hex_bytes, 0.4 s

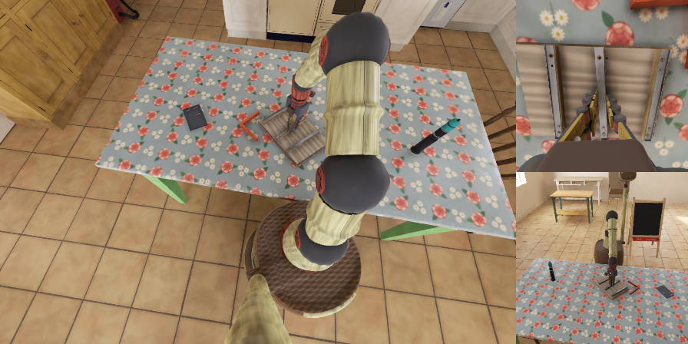R 170 822 614, 0 100 0, -63 0 77, 16. Base. Camera 1623, 0 91 40, 100 0 0

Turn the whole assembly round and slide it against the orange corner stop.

800800800800800800FEA800800800
